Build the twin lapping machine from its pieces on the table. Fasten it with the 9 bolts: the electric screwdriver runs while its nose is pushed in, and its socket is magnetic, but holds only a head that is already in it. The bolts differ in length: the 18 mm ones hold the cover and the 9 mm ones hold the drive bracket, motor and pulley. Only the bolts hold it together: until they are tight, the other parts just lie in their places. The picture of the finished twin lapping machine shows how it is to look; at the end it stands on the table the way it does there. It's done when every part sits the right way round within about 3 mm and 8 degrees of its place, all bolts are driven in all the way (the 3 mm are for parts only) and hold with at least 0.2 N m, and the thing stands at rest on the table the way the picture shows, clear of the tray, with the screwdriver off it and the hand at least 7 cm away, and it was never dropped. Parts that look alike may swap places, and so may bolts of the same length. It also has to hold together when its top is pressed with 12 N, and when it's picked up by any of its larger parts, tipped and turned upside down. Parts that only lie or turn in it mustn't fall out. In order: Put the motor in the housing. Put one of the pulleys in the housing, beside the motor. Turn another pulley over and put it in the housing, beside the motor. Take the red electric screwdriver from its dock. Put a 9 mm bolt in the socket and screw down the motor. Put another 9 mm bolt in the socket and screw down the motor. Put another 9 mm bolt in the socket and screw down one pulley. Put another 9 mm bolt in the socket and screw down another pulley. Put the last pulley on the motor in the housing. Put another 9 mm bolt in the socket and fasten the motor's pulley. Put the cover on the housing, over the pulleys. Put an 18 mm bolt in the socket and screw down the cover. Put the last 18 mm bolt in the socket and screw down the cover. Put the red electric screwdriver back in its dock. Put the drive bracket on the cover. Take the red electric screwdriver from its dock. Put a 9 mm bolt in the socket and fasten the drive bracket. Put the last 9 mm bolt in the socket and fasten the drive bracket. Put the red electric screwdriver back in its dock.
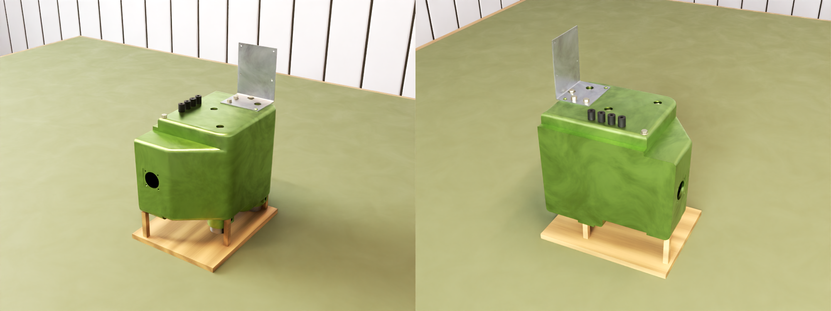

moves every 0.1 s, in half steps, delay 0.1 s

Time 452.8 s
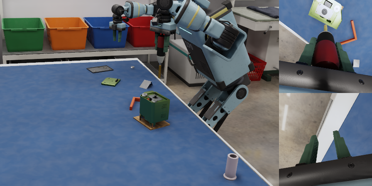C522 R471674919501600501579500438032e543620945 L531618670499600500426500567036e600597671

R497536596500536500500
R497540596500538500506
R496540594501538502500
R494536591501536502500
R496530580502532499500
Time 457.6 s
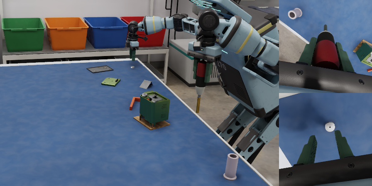C522 R500690869501600501532501405038e573622853 L562618577499600500425500567036e631597578

B500508500
B500505500
hold
hold
hold
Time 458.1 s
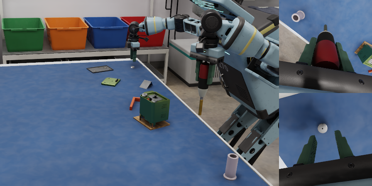C522 R501690865501600501532501405038e574622849 L564618574499600500425500567036e633597575

hold
hold
hold
hold
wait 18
R500504500
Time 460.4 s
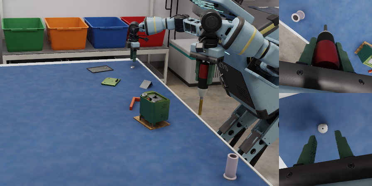C522 R501690865501600501532501405038e574622849 L563618574499600500425500567036e633597575

R500512503
R501522504
R499534506
R497540507
R499538506
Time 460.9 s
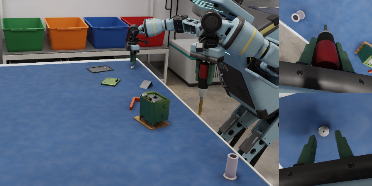C522 R501697866502600501532501405038e573623848 L564618574499600500425500567036e633597575

R500530503
R500520503
R501512502
R500506500
R500504500
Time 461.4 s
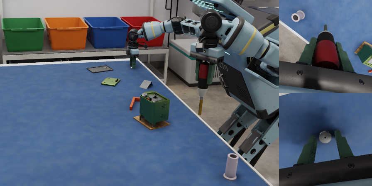C522 R500703867502600501532501405038e571624847 L563618574499600500425500567036e633597575

hold
hold
R500498500500500500462
hold
hold
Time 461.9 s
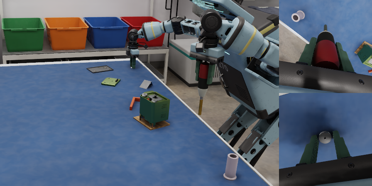C522 R500703867502600501532501405031e571625847 L563618574499600500425500567036e633597575

hold
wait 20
R500494500
R500486500
R500476497
R501468492500498500500
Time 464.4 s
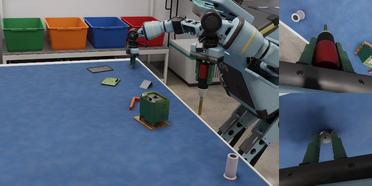C522 R500701867501600501532501405023e571624847 L563618574500600500425500567036e633597575

R505466476499492498500
R506466454497488500500
R510472431497482500500
R511478413496478498500
R511482403495474496500
